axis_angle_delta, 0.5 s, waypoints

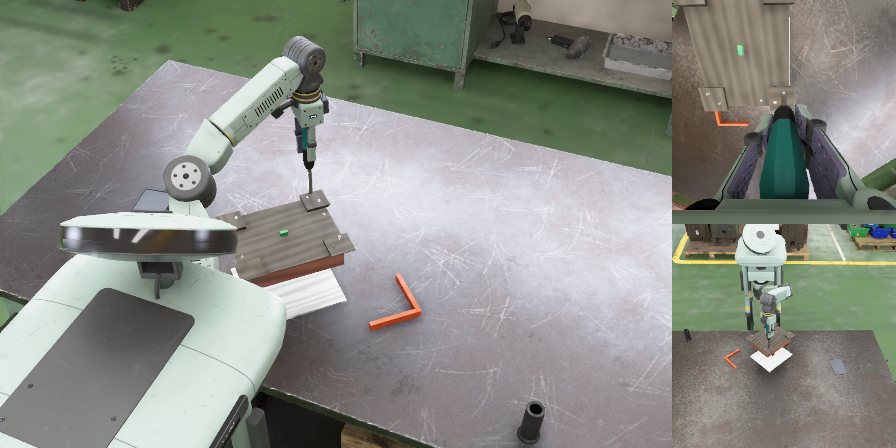R 804 59 346, 0 0 -100, 74 68 0, 27. Base. Camera -470 -560 1448, 67 29 -69, 39 -92 -1

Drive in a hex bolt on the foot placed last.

position: -0.4 0.3 -0.3; gripper: 0.0
